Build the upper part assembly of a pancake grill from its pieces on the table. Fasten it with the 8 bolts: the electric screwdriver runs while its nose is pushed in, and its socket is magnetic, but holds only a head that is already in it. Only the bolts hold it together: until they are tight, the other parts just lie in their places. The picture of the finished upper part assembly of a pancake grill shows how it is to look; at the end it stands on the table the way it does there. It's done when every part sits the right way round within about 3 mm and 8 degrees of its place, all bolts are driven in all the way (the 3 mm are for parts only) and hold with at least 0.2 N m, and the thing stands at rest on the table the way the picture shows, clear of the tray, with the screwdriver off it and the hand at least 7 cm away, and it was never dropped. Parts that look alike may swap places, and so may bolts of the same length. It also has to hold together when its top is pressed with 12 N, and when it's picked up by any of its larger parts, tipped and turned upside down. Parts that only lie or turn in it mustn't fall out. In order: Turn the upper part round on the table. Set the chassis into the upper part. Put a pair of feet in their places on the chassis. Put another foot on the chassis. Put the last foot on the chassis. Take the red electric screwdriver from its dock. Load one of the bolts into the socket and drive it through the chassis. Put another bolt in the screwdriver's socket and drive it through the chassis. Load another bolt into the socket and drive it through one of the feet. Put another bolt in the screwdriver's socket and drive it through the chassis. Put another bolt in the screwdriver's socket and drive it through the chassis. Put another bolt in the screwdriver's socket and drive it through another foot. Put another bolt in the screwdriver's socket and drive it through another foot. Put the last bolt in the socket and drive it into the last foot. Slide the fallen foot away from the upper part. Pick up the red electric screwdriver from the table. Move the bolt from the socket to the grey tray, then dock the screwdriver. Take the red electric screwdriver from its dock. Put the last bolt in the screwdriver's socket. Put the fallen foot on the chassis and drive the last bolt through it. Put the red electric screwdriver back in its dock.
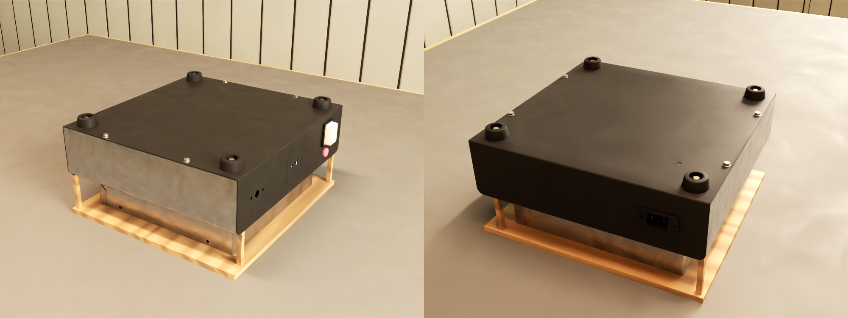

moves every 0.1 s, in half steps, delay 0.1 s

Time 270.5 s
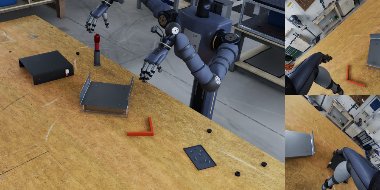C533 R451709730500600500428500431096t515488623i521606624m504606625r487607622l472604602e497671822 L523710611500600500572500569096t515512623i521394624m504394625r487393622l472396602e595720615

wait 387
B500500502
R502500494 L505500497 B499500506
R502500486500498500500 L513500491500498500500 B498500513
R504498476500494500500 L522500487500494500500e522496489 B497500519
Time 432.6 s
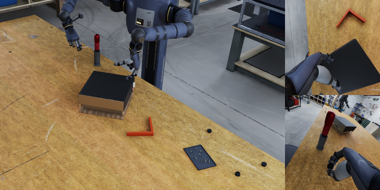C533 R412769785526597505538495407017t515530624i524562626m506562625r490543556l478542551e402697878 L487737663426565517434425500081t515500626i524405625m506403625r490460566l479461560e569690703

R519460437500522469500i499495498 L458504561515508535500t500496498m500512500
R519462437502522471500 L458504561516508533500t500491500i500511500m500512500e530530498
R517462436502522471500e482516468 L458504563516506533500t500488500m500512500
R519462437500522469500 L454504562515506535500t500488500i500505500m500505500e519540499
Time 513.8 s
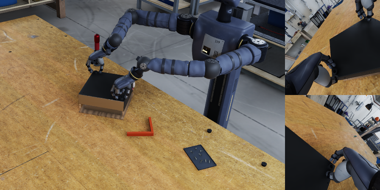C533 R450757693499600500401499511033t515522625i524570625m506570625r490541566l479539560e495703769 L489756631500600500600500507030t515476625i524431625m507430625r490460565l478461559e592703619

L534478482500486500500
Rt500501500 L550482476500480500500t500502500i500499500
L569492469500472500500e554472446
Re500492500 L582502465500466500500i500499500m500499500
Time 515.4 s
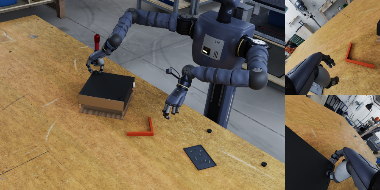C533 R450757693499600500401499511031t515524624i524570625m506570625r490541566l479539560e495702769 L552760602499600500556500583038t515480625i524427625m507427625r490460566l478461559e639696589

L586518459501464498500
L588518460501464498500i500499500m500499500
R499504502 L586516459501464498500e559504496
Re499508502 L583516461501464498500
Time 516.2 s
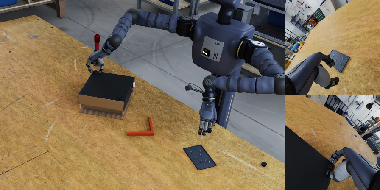C533 R450757693500600500401500511031t515524624i524570625m506570625r490541566l479539560e495703769 L590767585500600500505500600040t515480625i524425625m507425626r490460566l478461559e666699587

L590518458501464498500
Rt500499500 L584514457501464498500
L582514458501464498500
L584516459500464500500
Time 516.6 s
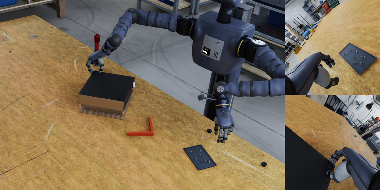C533 R450757693500600500401500511030t515525624i524570625m506570625r490541566l479539560e495702769 L609770577500600500478500598040t515480625i524425625m507425626r490460566l478461559e680701590

L586516459500464500500e555502519
L587516462498464499500
Rt500498501 L587514462499464498500
L590514460501464498500
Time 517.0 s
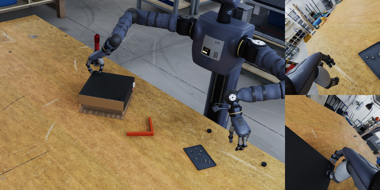C533 R449757693500600500401500511030t515525624i524570625m506570625r490541566l479539560e495702769 L627773568500600500453500588040t515480625i524425625m507425626r490460566l478461559e693702594

Rt499498501 L588514458500464500500
L588516458500464500500
L579516462500466500500e528496518
R500504500t499497500 L567512469500472500500
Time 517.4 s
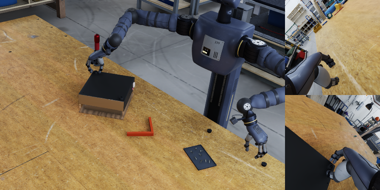C533 R449757693500600500401500511030t515525624i524570625m506570625r490541566l479539560e495702769 L647777559500600500431500572040t515480625i524425625m507425626r490460566l478461559e703703600

L550510478499478498500
L533508486499486498500
L517504492500494500500
Rt500497501 L505500497500498500500
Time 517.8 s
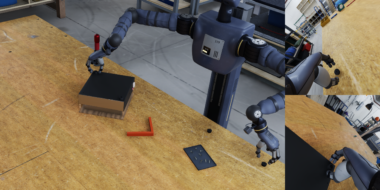C533 R449757693499600500401499511031t515525624i524570625m506570625r490541566l479539560e495702769 L658779554500600500420500560040t515480625i524425625m507425626r490460566l478461559e706703602

hold
L498500499
hold
Rt500496500
hold
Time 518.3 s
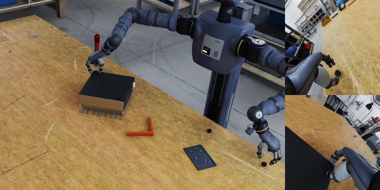C533 R449757693500600500401500511031t515524624i524570625m506570625r490541566l479539560e495702769 L659779554500600500419500559040t515480625i524425625m507425626r490460566l478461559e706703602

hold
hold
hold
hold
hold
hold
Rt500496501
hold
hold
hold
hold
hold
hold
Rt499496501
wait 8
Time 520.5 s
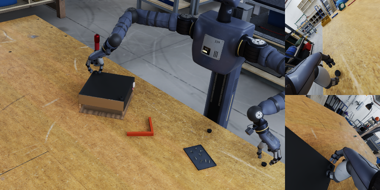C533 R449757693499600500401499511031t515524625i524570625m506570625r490541566l479539560e495702769 L659779554500600500419500559040t515480625i524425625m507425626r490460566l478461559e706703602

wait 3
L499502502
L499506504
Rt500495500 L499512504
L497516503
L499520504
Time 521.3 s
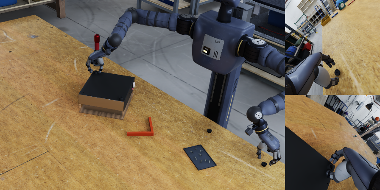C533 R449757693499600500401499511031t515524625i524570625m506570625r490541566l479539560e495702769 L659781554500600500419500559040t515480625i524425625m507425626r490460566l478461559e706703602

L499522502
L499518502
Rt500497501 L498512499
L500508500
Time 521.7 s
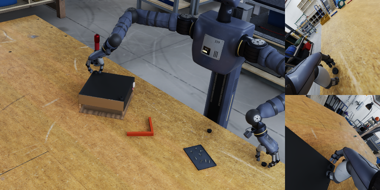C533 R449757693499600500401499511032t515523624i524570625m506570625r490541566l479539560e495702769 L659785555500600500419500559040t515480625i524425625m507425626r490460566l478461559e705704601

L500506500
L500504500
hold
hold
Rt500497500
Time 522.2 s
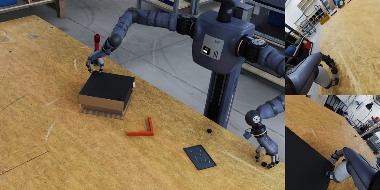C533 R449757693500600500401500511032t515523624i524570625m506570625r490541566l479539560e495702769 L659786555500600500419500559040t515480624i524425625m506425625r490460566l478461559e704704601

Lm499500500
Rt499498500
Lt500501500
hold
L500500500
hold
Lt500493500i500506500m500507500
Lt500488500i500512500m501512500
Rt500499501 Lt500488500i500512500m501512500
Lt500488500i500512500m500511500
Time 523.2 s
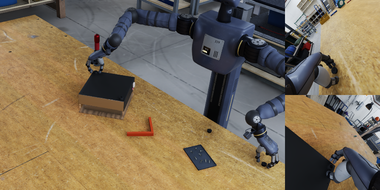C533 R449757693500600500401500511032t515523624i524570625m506570625r490541566l479539560e495702769 L659786555500600500419500559030t515476625i524431625m506431626r490460566l478461559e704704601

L500496500t500495500i500505500m500506500
L500488500t500497499i499500500m500501499
L498478499t501493497i499501499m500502498r500500499l500500499
L498474499t501488496i499504498m499504497r500500497l501500497
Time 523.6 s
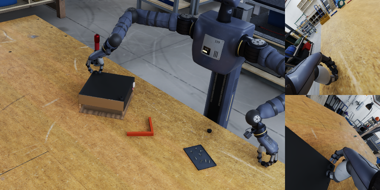C533 R449757693500600500401500511031t515524625i524570625m506570625r490541566l479539560e495702769 L659785555500600500419500559018t515472626i524438626m507439626r490460566l478461559e705704601

L498476501t501490497i499505498
Lt501490497i499507498m500507498r500500497l501499497
Rt500498500 Lm500506498r500500497l501500498
Ll500500498
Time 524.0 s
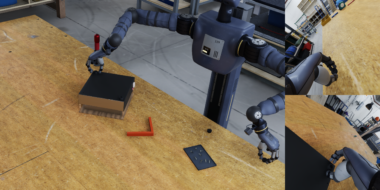C533 R449757693500600500401500511031t515524625i524570625m506570625r490541566l479539560e495702769 L659780555500600500419500559017t515470624i524438625m506438625r490460562l479461556e706703602

Li499505499r500500497l500500498
Ll500500498
Lr500499497l500499498
Ll500499498
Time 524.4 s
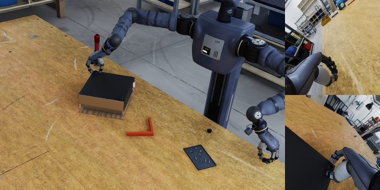C533 R449757693500600500401500511032t515524625i524570625m506570625r490541566l479539560e495702769 L659780555500600500419500559017t515470624i524438626m506439625r490460559l479460554e706703602

R500502500t500499500 L498498499
R502496501 L489496503503500505500t500489498r500499499l500499499
R502488499 L477494508506498510500i499506498
R506478493498496499500 L464492517508498515500r500499499
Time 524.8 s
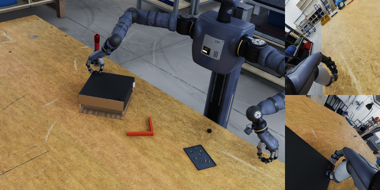C533 R450757693500600500401500511032t515523624i524570625m506570625r490541566l479539560e495702769 L657780556498600501419497559017t515470624i524438626m506439625r490459557l479459552e706703602

R512472487494492498500 L452490524513500520500r499499499l500499499
R523472477488488497500 L438486529517500528500t501489497
R534476466483482493500i500501500m500501500 L429484532519498530500r500499499
R542484453479476492500 L425484533518498532500
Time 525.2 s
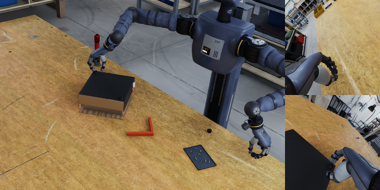C533 R453751689502600495400502504032t515523624i524570625m506570625r490541566l479539560e496701770 L645778561481598511421478557017t514470625i524439625m506439625r490458556l478458551e705703601

R545488448477472492500t500499500i500502500m500502500 L425486533520498532500r500499500e489492493
R548490447478472490500 L427486532520498532500
R547488449478474490500t500498500i500502500m500502500 L427484530520500532500
R547492449475472491500m500501500 L425484531520500532500
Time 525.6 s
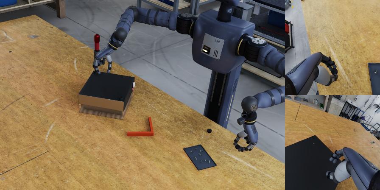C533 R464749677511597480402508483035t515522624i524572625m506572625r490541566l479539560e496700772 L628774569459588524428453551017t514470625i524439625m506439625r490457556l478458551e703702599

R545492450475472491500t500498500m500501500 L423482533518498532500
R547494449476472489500i500501500 L425484533518498532500
R548496447476472489500i500501500m500501500 L426484534520498532500e484498491
R548494447475472491500t500499500e498510493 L426486536520498532500
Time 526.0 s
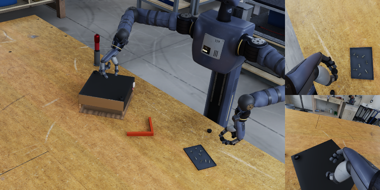C533 R474747666523592467408510462038t515520624i524573625m506573625r490541566l479539560e497701772 L611770576440572535441431542016t514470625i524439625m506439625r490457556l478458551e700703598

R549496449477474492500 L423488537518498532500e480504488
R551498450477474492500 L423488537518500532500
R550496447475472491500 L425482533518500532500
R547498449476472489500 L426486534520498532500
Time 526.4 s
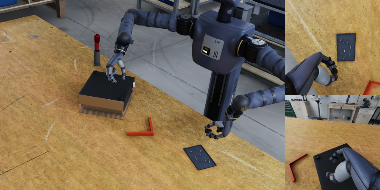C533 R486746654536583459419507442039t515520624i524574625m506574625r490541566l479539560e496704770 L593766584425550543460414530016t514470625i524439625m506439625r490457556l478458551e695704595

R545498448476472489500 L425488533520498532500
R548498447477472492500e491512471 L425488533520498532500
R546500446477474492500 L425488533518498532500e468520489
R544500446475474491500e494526461 L424488535518498532500
